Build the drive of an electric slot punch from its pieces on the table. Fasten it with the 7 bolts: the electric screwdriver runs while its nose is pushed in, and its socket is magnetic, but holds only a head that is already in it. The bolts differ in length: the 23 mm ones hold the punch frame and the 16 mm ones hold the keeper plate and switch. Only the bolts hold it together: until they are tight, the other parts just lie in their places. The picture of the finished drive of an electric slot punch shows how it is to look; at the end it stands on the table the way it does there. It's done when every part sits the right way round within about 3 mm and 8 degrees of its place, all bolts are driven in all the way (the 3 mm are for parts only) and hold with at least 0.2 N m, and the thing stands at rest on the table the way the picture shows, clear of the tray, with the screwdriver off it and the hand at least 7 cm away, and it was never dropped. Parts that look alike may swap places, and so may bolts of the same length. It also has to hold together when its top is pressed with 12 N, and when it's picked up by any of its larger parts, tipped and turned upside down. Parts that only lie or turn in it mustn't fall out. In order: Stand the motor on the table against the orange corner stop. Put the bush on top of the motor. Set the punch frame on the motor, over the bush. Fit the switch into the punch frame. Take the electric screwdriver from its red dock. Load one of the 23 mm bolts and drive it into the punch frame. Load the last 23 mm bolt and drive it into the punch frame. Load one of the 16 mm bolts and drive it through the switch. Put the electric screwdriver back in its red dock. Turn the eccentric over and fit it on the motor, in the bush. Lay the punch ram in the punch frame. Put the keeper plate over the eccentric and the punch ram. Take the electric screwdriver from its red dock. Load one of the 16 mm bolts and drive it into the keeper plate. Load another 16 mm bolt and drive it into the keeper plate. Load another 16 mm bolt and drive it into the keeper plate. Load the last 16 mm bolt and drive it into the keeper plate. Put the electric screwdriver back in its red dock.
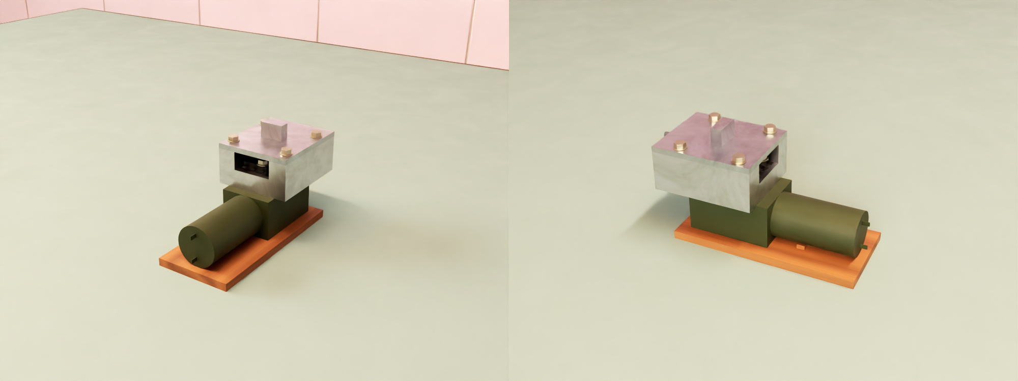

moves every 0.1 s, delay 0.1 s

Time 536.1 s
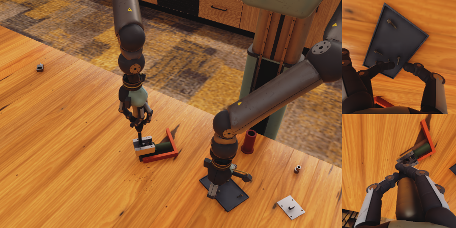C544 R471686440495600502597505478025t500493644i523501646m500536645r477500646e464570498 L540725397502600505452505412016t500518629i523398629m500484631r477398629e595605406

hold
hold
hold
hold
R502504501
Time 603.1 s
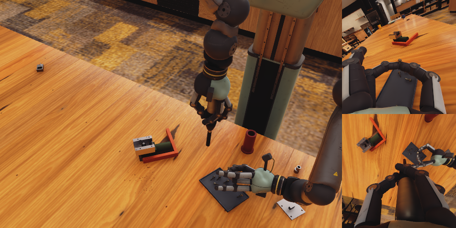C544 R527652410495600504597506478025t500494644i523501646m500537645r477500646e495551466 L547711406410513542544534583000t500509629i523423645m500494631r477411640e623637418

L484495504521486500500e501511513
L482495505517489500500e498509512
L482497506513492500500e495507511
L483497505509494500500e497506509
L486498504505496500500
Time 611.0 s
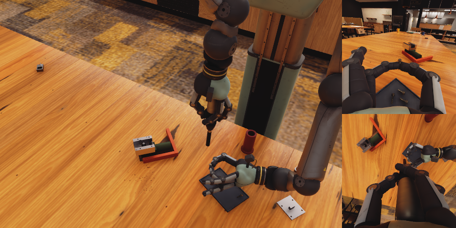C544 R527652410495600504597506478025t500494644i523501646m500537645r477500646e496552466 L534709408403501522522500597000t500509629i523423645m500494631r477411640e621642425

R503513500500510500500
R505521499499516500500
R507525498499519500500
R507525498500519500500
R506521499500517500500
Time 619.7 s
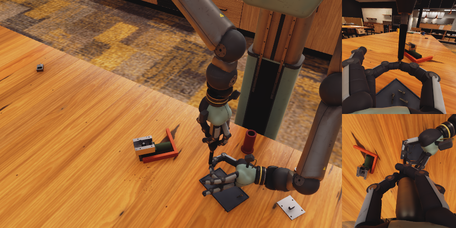C544 R531673410497600506571506430025t500494644i523501646m500537645r477500646e497570462 L534709408403501522522500597000t500509629i523423645m500494631r477411640e622641425

hold
Ri500498499
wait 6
R501499501
R501500501
hold
R500499501
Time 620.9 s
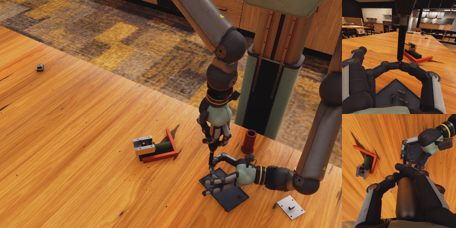C544 R531674410497600506571506430025t500494644i523501646m500537645r477500646e498570462 L534709408403500522522500597000t500509629i523423645m500494631r477411640e622641425

hold
R500499503
hold
R499499502
hold
R499499501
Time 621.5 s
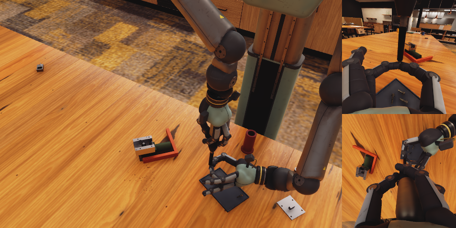C544 R531674410497600506571506430025t500494644i523501646m500537645r477500646e497570462 L534709408403501522522500597000t500509629i523423645m500494631r477411640e622641425

hold
R501499501
hold
R501500502
hold
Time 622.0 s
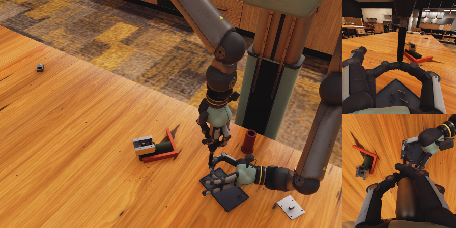C544 R531675410497600506571506430025t500494644i523501646m500537645r477500646e498570462 L534709408403501522522500597000t500509629i523423645m500494631r477411640e622641425

R500500502
R500500501
Ri500499500
R500500502
hold
Ri500498499
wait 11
Ri500499500
hold
hold
Ri500498499
hold
hold
hold
hold
hold
hold
hold
R500499501
R500497501
R500495501
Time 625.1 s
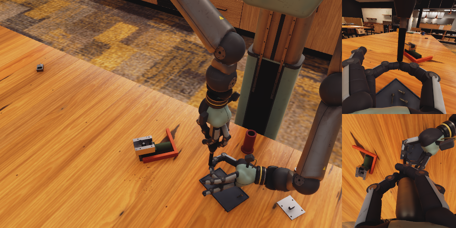C544 R531675410497600506571506430025t500494644i523501646m500537645r477500646e498570462 L534709408403500522522500597000t500509629i523423645m500494631r477411640e622641425

R500491501
R499488500
R497488498
R496490498
R497493499 L501499502
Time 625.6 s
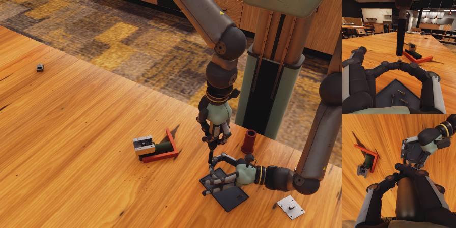C544 R530671409497600506571506430025t500494644i523501646m500537645r477500646e497568462 L534709408403500522522500597000t500509629i523423645m500494631r477411640e622641425

R498495500
hold
hold
hold
hold
hold
hold
R500498501
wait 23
Ri500499500
hold
hold
Ri500498499
hold
hold
hold
hold
hold
hold
hold
hold
hold
hold
hold
hold
hold
hold
hold
hold
hold
hold
hold
hold
hold
hold
Rr500501500
hold
hold
hold
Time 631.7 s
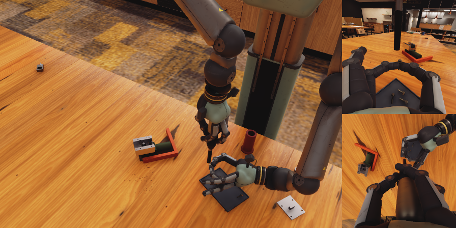C544 R530669409497600506571506430025t500494644i523501646m500537645r477500645e497567462 L534709408403501522522500597000t500509629i523423645m500494631r477411640e622641425

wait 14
R501500502500498500500
R502503504500495500500
R503506505499492500500
R504508505499490500500e503501498
R503507504500492500500
R502504502500496500500
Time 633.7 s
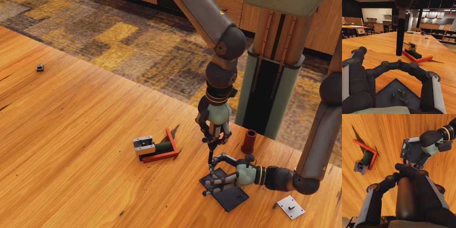C544 R531673410496600506579507439025t500494644i523501646m500537645r477500645e498568462 L534709408403500522522500597000t500509629i523423645m500494631r477411640e622641425

R501502502
hold
hold
Ri500498499
hold
hold
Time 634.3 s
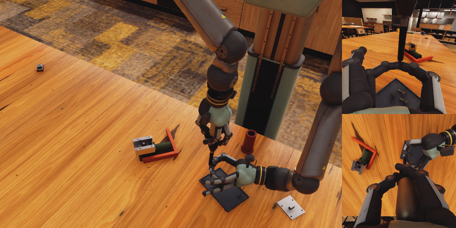C544 R531674410496600506580507441025t500494644i523501646m500537645r477500645e498569461 L534709408403501522522500597000t500509629i523423645m500494631r477411640e622641425

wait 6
R501499501
R501500501
hold
hold
hold
hold
R499499502
R498499502
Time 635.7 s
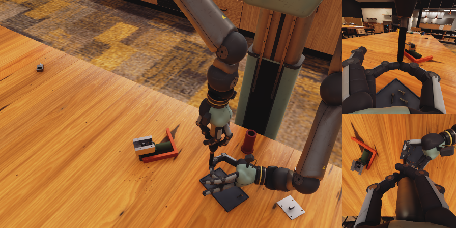C544 R531675410496600506580506441025t500494644i523501646m500537645r477500645e499569461 L534709408403501522522500597000t500509629i523423645m500494631r477411640e622641425

R498499501
hold
R501499501
hold
R501499502
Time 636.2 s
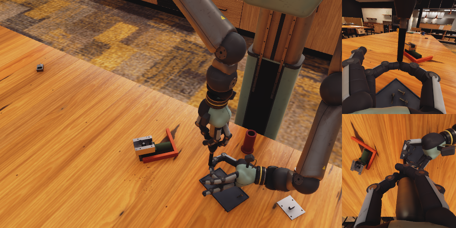C544 R531675410496600506580507441025t500494644i523501646m500537645r477500645e499569461 L534709408403500522522500597000t500509629i523423645m500494631r477411640e622641425

hold
R500499502
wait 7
Rr500501501
hold
hold
hold
Rr500499500
Ri500499499
hold
hold
hold
Ri500499500
hold
hold
hold
hold
hold
Rr500499499
hold
hold
hold
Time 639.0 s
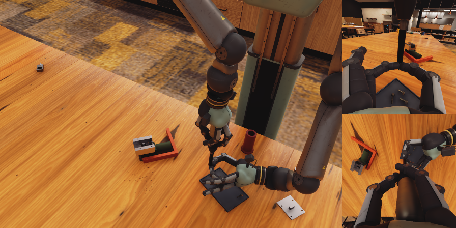C544 R531675410496600506580506441025t500494644i523501646m500537645r477500646e499569461 L534709408403500522522500597000t500509629i523423645m500494631r477411640e622641425

R500499501
R500500501
hold
hold
R500499502
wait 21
Lt500491494i500497499m500514490r500499499
R500498502 Lt500487491m500519485
Lt500494496i500499500m500510494
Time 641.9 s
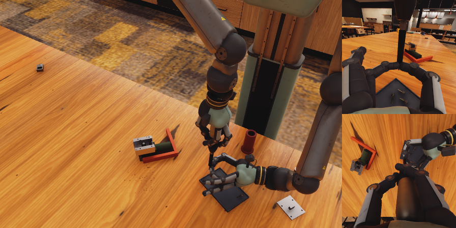C544 R531675410496600506580506441025t500494644i523501646m500537645r477500646e499569461 L534709408403500522522500597000t500509629i523421644m500494631r477412641e622641426

Lt500501500i500502501m500501500r500499499
Lm500499500
Lr500497498
Lt500502500i500501500m500498500
Lt500503500m500497500
Lt500504500m500496500
Lt500504500m500497500
Lt500504500
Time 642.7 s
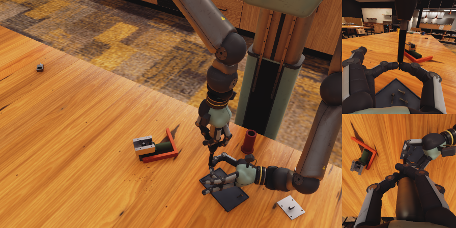C544 R531675410496600506580506441025t500494644i523501646m500537645r477500646e499569461 L534709408403500522522500597004t500513629i523423645m500491631r477414642e622641425

Lt500502500i500497499r500495497
Lt500503500i500486493m500496500r500491494
Lt500503500i500483491m500495500r500493495
Lt500502500i500481488r500489492
Lr500493495
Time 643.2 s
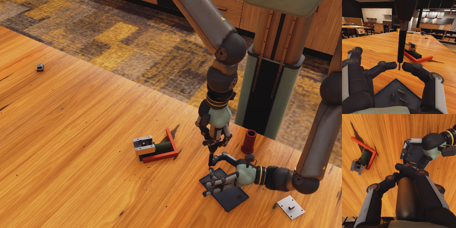C544 R531676410496600506580507441025t500494644i523501646m500537645r477500646e499569461 L534709408403500522522500597013t500517629i523409639m500486631r477408638e622641425

Li500492493
Li500495496r500496497
Lr500494495
hold
Li500499499
